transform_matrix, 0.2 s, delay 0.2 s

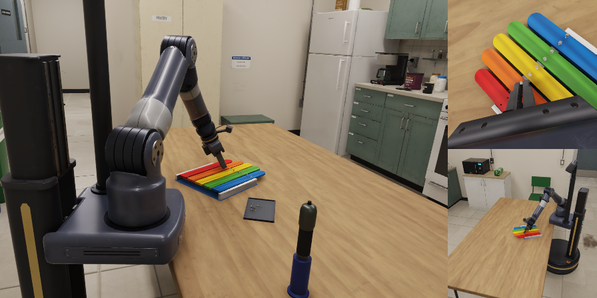R 302 526 42, 43 11 -90, 25 -97 0, 6. Base. Camera 234 -770 522, 5 95 -30, 100 -4 4
matrix: 0.866 0.253 0.432 0.302 0.228 -0.968 0.108 0.526 0.446 0.005 -0.895 0.042; gripper: 0.006
base: 0.000 0.000 0.000

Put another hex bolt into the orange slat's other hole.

matrix: 0.866 0.252 0.432 0.301 0.228 -0.968 0.109 0.525 0.446 0.004 -0.895 0.044; gripper: 0.021
